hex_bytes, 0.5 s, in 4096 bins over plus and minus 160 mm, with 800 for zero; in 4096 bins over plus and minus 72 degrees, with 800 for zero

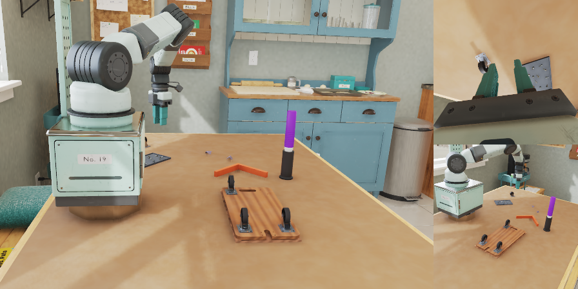R -218 333 1564, 0 100 -1, 71 -1 -70, 32. Camera 453, 1 26 97, 100 -4 0

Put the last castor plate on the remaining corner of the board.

6AB4B9980804801682A7C
